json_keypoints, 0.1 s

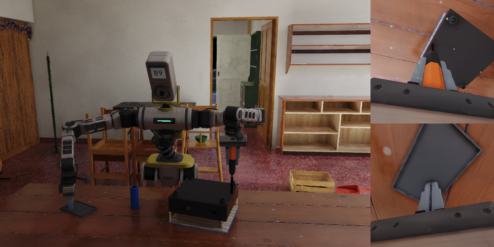R 432 -401 15, 1 0 -100, 94 34 1, 2. L 458 344 264, 0 1 -100, 2 -100 -1, 27. Base. Camera 1741 262 702, -97 -9 -21, -9 100 -1
{"right": {"points": [430.9, -401.2, 135.0, 421.6, -405.2, 15.0, 442.1, -397.7, 15.1]}, "left": {"points": [458.1, 343.6, 384.0, 458.8, 320.8, 263.9, 457.9, 367.8, 264.1]}, "base": [0.0, 0.0, 0.000]}

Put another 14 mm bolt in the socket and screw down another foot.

{"right": {"points": [430.9, -401.1, 134.1, 422.4, -404.9, 14.0, 441.2, -398.1, 14.1]}, "left": {"points": [459.2, 344.0, 378.8, 459.3, 331.2, 258.7, 458.8, 358.7, 258.9]}, "base": [-0.2, 0.0, 0.000]}
